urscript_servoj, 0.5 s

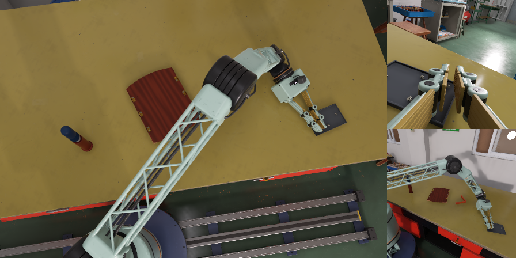R joints 46 72 67 -69 87 -44, 422 -862 36, -84 -48 -27, -51 86 7, 11. Torso joints 25. Base. Camera 107 -308 1235, 30 -3 -95, -14 -99 -1
servoj([0.8054, 1.2533, 1.1723, -1.2008, 1.5218, -0.7645])
rq_move(239)
set_torso([0.025])
set_base([0.000, 0.000, 0.0000])

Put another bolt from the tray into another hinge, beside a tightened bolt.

servoj([0.8044, 1.2554, 1.1759, -1.2070, 1.5161, -0.7587])
set_base([0.000, 0.000, 0.0001])
